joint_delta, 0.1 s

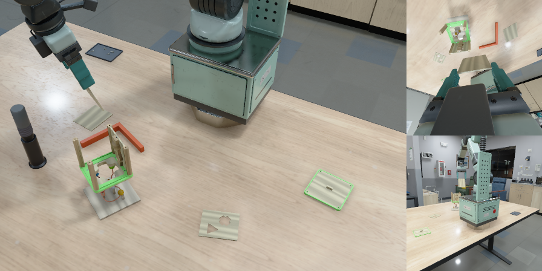R joints 3 27 -18 93 10 77 2, 424 -141 356, -23 11 -97, -44 -90 0, 77. Camera 950 440 893, -63 -34 -70, -48 88 1

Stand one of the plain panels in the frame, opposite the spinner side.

R510572511335520621526490
